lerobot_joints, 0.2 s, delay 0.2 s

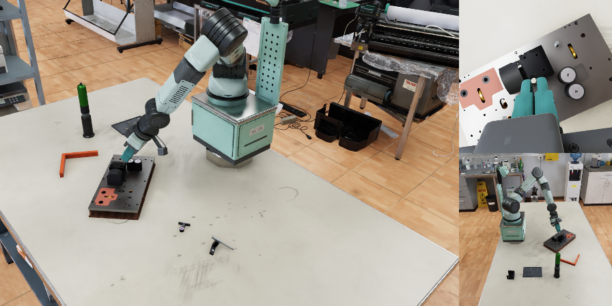R joints -48 53 -44 128 44 2 36, 419 -66 131, 27 -47 -84, -87 -49 -1, 6. Camera 1000 1020 933, -59 -60 -54, -74 68 5
{"j1.pos": -47.9, "j2.pos": 52.7, "j3.pos": -44.2, "j4.pos": 128.3, "j5.pos": 44.5, "j6.pos": 2.2, "j7.pos": 35.7, "grip.pos": 6}

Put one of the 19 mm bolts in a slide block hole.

{"j1.pos": -45.9, "j2.pos": 55.5, "j3.pos": -41.1, "j4.pos": 127.0, "j5.pos": 44.8, "j6.pos": -0.8, "j7.pos": 35.9, "grip.pos": 0}
